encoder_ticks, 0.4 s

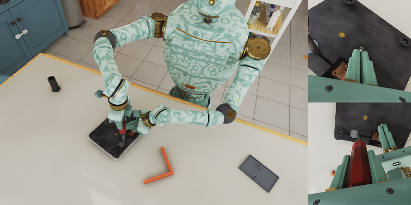R joints 113 28 -93 72 -120 115 87, 618 -179 948, 0 0 -100, -98 -18 0, 30. L joints 68 -1 -67 74 -137 59 -29, 549 -197 806, 20 -74 -64, -97 -26 1, 3. Torso joints 212. Base. Camera 1017 98 1671, -59 -21 -78, -39 92 4
3339,2362,987,2869,680,3351,3033,30,2819,2032,1288,2893,491,2714,1718,3,212,0,0,2048

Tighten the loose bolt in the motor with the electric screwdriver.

3334,2362,987,2868,679,3347,3034,20,2819,2031,1286,2888,492,2714,1715,5,212,0,0,2048
